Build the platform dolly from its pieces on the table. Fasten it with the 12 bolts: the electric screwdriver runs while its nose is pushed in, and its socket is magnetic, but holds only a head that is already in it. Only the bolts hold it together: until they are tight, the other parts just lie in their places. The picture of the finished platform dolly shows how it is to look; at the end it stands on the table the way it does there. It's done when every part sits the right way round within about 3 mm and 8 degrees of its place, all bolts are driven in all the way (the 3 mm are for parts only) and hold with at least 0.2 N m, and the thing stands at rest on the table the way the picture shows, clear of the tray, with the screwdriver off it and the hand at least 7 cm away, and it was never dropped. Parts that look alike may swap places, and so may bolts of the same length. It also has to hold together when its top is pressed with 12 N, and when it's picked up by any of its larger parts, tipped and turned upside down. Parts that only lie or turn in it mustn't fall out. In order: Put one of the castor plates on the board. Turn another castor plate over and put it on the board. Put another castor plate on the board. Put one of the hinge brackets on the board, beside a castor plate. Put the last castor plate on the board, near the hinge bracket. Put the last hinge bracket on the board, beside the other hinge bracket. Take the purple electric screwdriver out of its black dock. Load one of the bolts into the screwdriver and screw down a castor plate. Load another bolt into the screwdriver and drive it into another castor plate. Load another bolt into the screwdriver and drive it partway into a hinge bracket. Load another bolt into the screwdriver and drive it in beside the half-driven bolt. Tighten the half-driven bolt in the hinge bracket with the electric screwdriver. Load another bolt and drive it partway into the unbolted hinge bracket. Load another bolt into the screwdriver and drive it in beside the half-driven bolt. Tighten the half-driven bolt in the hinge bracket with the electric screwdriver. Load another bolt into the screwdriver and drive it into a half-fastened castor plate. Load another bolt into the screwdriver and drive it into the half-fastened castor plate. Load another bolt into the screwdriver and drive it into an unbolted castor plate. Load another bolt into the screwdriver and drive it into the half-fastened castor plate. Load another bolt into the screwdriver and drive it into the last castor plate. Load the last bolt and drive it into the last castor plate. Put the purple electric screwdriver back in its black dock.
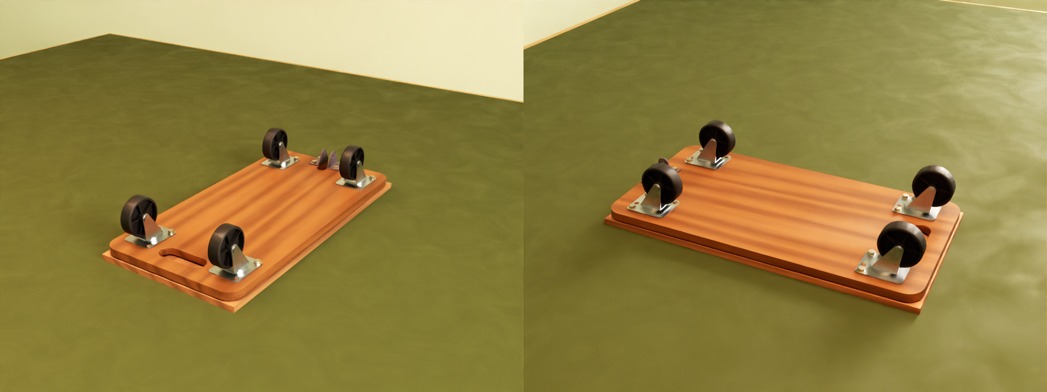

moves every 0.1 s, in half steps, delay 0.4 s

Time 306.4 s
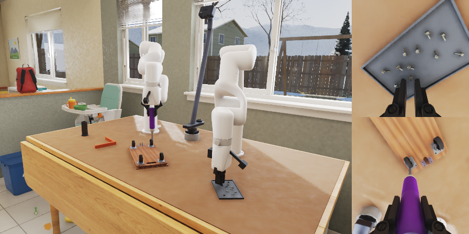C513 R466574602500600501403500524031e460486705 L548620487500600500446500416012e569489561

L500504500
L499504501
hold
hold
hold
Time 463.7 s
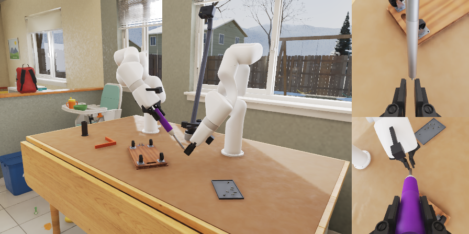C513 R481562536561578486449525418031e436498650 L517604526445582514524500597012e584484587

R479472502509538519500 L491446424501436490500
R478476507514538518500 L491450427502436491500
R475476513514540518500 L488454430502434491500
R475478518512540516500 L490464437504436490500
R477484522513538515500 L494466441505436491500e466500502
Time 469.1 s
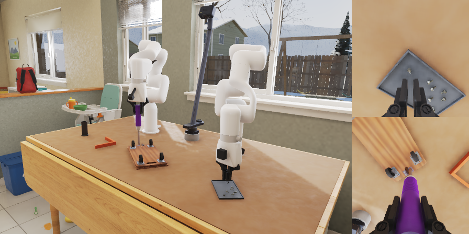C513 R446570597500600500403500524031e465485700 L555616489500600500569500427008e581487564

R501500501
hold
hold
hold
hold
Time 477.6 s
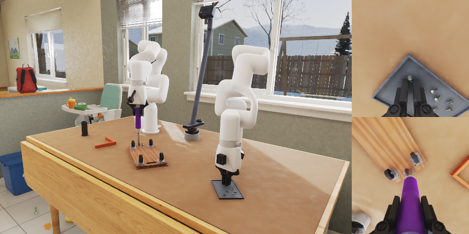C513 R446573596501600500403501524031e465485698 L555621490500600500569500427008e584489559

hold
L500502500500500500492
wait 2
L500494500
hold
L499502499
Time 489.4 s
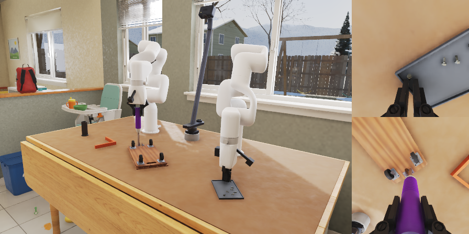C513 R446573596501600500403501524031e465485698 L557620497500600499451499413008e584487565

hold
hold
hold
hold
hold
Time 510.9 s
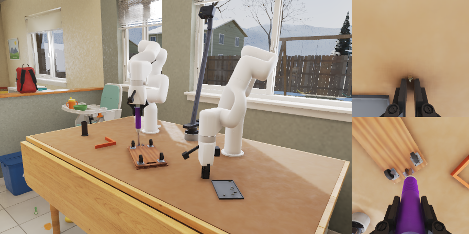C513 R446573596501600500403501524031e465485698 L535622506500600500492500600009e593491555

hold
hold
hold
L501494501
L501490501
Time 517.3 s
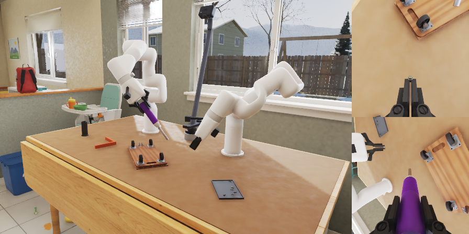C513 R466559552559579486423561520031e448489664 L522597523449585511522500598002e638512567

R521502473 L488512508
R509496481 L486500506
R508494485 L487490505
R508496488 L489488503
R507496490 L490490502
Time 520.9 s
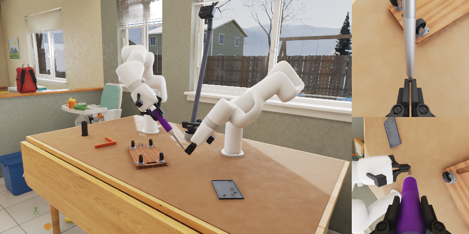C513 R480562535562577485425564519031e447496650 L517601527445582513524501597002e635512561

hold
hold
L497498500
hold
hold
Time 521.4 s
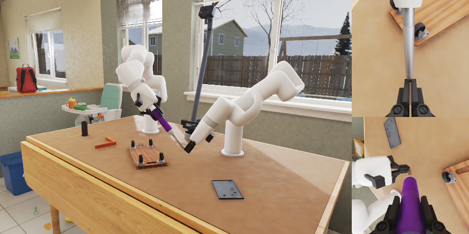C513 R480562535562577484425564519031e447496650 L516600527445582513524500597002e635512561

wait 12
L497500497
hold
L497498497
R503500500499496499500
R503500500490486502500
R503500500480474504500 L500498500
R504502501468460506500
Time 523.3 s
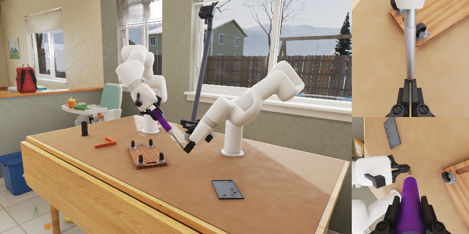C513 R480562535562577484425564519031e447496650 L515600526445582513524500597002e635512561

R501502501457446509500
R501502501447434511500
R501500501443428513500
R501500501445432513500
R504500501452442511500
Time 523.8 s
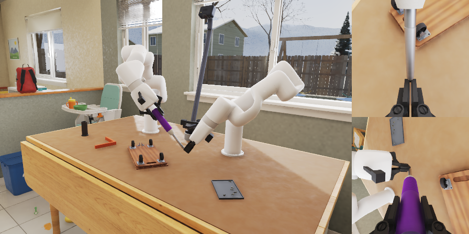C513 R480562535562577484421561489031e446496650 L515600526445582513524500597002e635512561

R503500500466458507500
R500498500478472504500
hold
hold
R500498500500498500500
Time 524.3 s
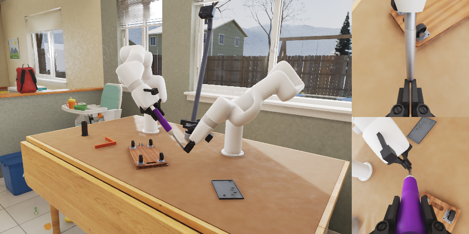C513 R481562535562576483443530424031e444496650 L515600526445582513524500597002e635512561

R500498500
hold
hold
hold
hold
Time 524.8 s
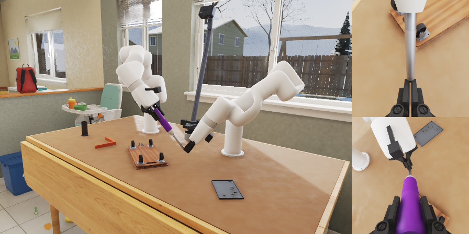C513 R481562535562576483449523417031e444496650 L515599526445582513524500597002e635512561

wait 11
L500502500500502500514
L500502500500502500506
hold
hold
L506506500
L515518498
R496494504501506501500 L529530491500496500500
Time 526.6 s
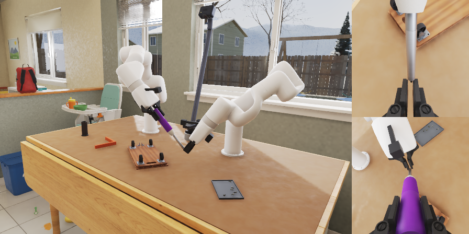C513 R481562535562576484450524417031e444496650 L515600526445582514525500597012e635512560

R491488513503516506500 L540534482500492497500
R483480525505526513500 L546524464498482490503
R475474537508538518500 L543502444496468483503
R470472545512544522500 L538488429498458479503
R470472551515546522500 L537486423500456476503
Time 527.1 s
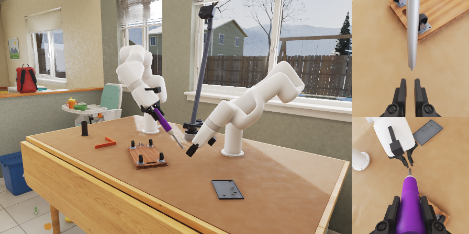C513 R480561536560578482445524420031e445494653 L521605524445583512522500598012e636512562

R469474558518550522500 L540490417502454474494e428440513
R466476561518550522500 L543496420504452474500
R462484566519548520500 L543500423506452476500
R460492571522546517500 L544502421507454477500
R457494577523546516500 L543504423510454477500
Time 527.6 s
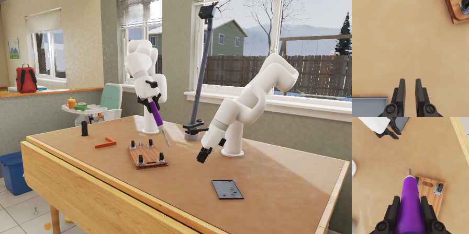C513 R472555549534590473414518452031e453486672 L532604506461592494485500599015e623499568

R453498584525546514500 L542508424512454478500
R451502590525540512500 L539512427512456481500
R451504593522534509500 L539520427513456482500e473518435
R451502593519530506500 L534528436512462484500
R449502594516522503500 L526538456509470487500
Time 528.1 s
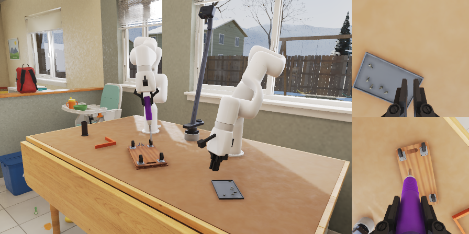C513 R461552569508598483400507497031e458484686 L543605485486599491444499583009e602490563

R452510586511516502500 L516540474507482493500
R461524564507510501500 L507536490504494496500
R476538541506504503500 L501526499
R485548519 L496512502
R497546506
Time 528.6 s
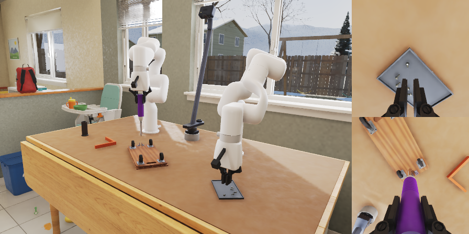C513 R448554594500600497403501523031e463485702 L551613470499600499421500561009e599497547

R502540504
R503526503
hold
hold
hold
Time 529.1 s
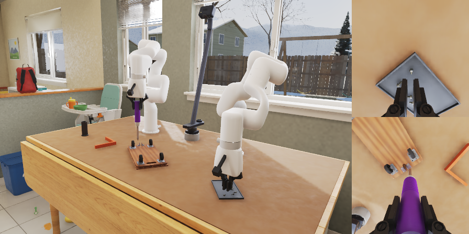C513 R445566600499600499403499524031e464486704 L552616469500600500421500561009e599499544

R500498500
hold
hold
hold
hold
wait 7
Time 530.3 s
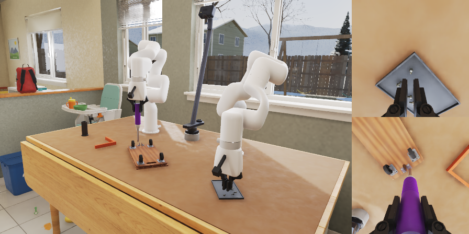C513 R445568600499600499403499524031e464486704 L552616469500600500421500561009e599498544

hold
R499502499
R497510497
R496516499
R499514501
R500508500
R500506500
hold
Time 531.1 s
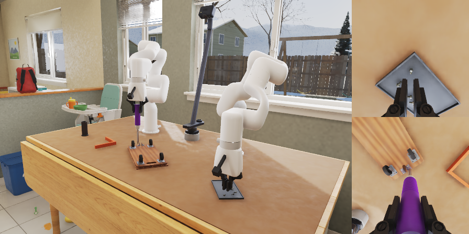C513 R445570599499600499403499524031e464486703 L552616469500600500421500561009e599498544

R499502501
hold
hold
R500502500
hold
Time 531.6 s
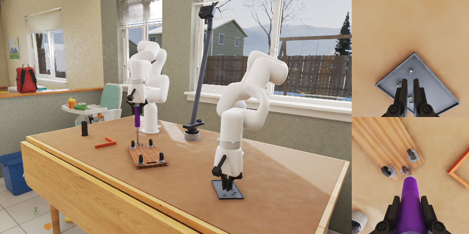C513 R445571599499600499403499524031e463486703 L552616469500600500421500561009e599498544

hold
hold
hold
hold
hold
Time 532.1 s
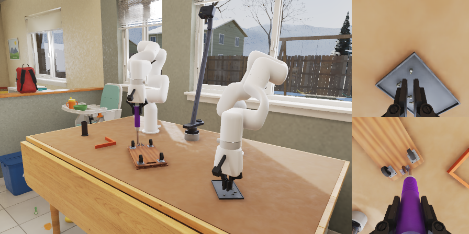C513 R445571599499600499403499524031e463486703 L552616469500600500421500561009e599498544

hold
R501500501
R503498503
R503498503
R501498501
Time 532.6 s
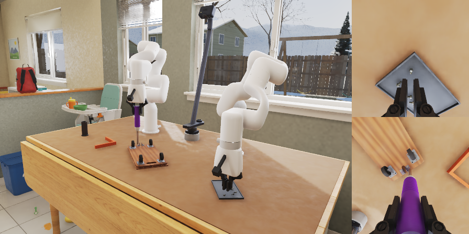C513 R445571599499600499403499524031e463486703 L552616469500600500421500561009e599498544

hold
hold
R499498501
hold
R499500499
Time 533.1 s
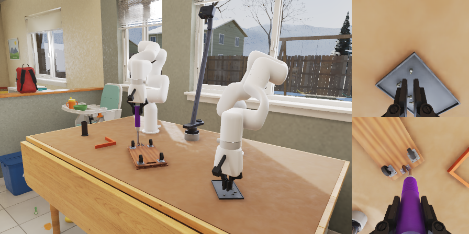C513 R445571600499600499403499524031e464486703 L552616469500600500421500561009e599498544

R498500496
hold
R501500499
hold
R503500500
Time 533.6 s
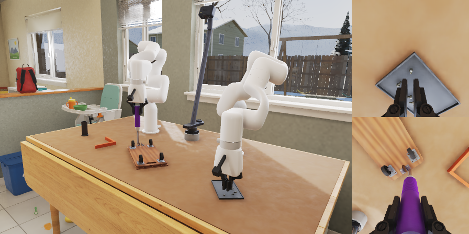C513 R445571600499600499403499524031e464486703 L552616469500600500421500561009e599498544

hold
R499500501
hold
hold
hold
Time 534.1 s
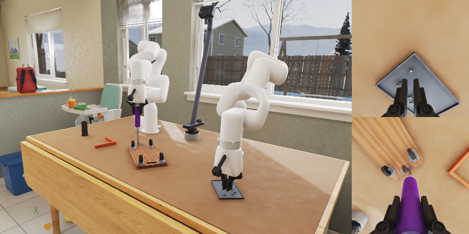C513 R445571600499600499403499524031e464486703 L552616469500600500421500561009e599498544

hold
hold
hold
hold
hold
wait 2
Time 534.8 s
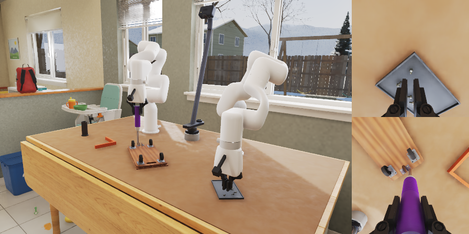C513 R445571600499600499403499524031e464486703 L552616469500600500421500561009e599498544

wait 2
R500498500
R501498501
hold
R503498500
R503498500
R503500500
R501500499
R500500497
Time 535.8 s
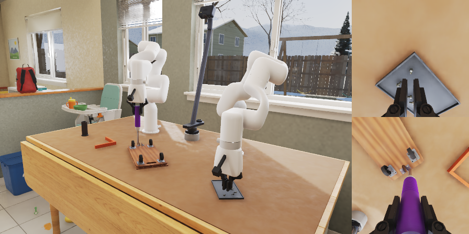C513 R445571600499600499403499524031e464486703 L552616469500600500421500561009e599498544

R497500497
R496500499
hold
R499500501
R500500503
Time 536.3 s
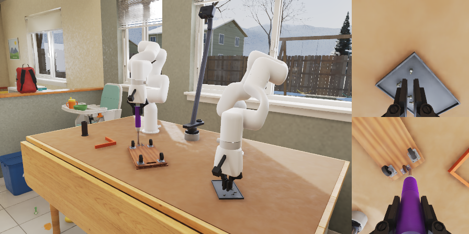C513 R445572600499600499403499524031e463486703 L552616469500600500421500561009e599498544

R500500503
hold
R501502499
hold
hold
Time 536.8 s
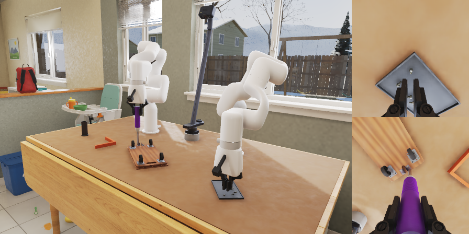C513 R445572600499600499403499524031e464486703 L552616469500600500421500561009e599498544

hold
hold
hold
hold
hold
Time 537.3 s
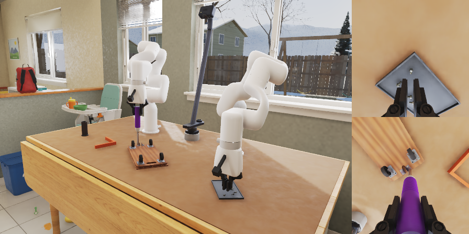C513 R445572600499600499403499524031e463486703 L552616469500600500421500561009e599498544

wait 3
R500500500
R501498501
hold
R501498501
hold
hold
R501498501
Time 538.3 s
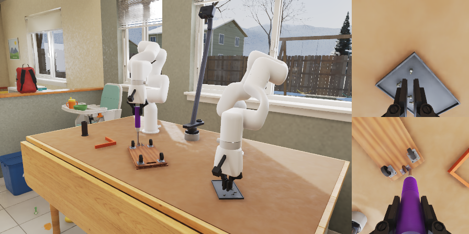C513 R445572600499600499403499524031e464486703 L552616469500600500421500561009e599498544

hold
R499500501
R496502499
R497502497
hold
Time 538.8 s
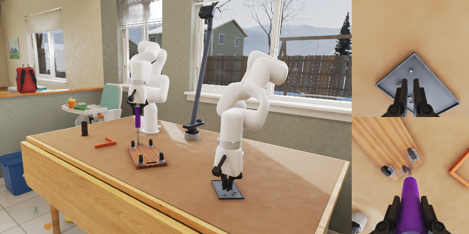C513 R445572600499600499403499524031e464486704 L552616469500600500421500561009e599498544

R501500499
R501500499
R503500500
R501498501
hold
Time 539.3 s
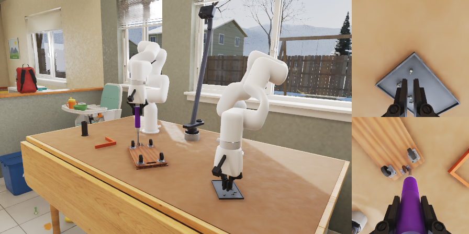C513 R445572600499600499403499524031e463486703 L552616469500600500421500561009e599498544

hold
hold
hold
hold
hold
hold
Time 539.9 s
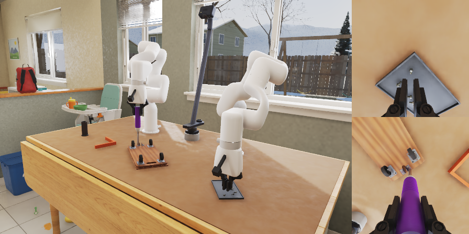C513 R445572600499600499403499524031e464486703 L552616469500600500421500561009e599498544

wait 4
R499500501
R499504501
R499508501
R500512503
hold
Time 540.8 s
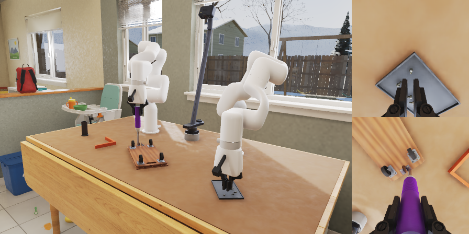C513 R445572600499600499403499524031e464486703 L552616469500600500421500561009e599498544

hold
R502508504
hold
hold
hold
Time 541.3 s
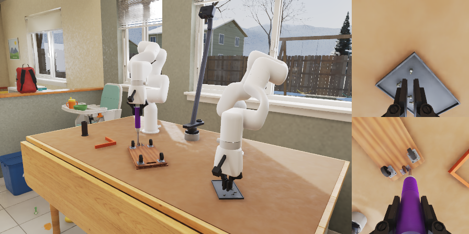C513 R445573600499600499403499524031e464486703 L552616469500600500421500561009e599498544

hold
R500510503
hold
hold
R500510503
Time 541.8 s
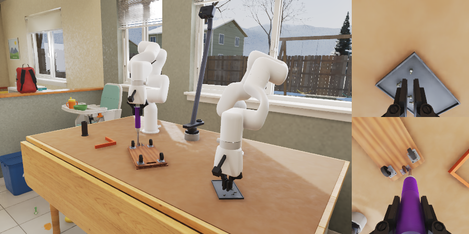C513 R445573600499600499403499524031e464486703 L552616469500600500421500561009e599498544

hold
hold
R500510503 L500504500
L500514503
L500520503
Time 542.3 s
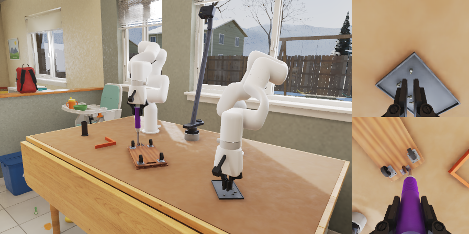C513 R445573600499600499403499524031e464486703 L552616469500600500421500561009e599498544

R500510503 L500520503
L500512500
L500508500
L500506500
R500510503 L499504501
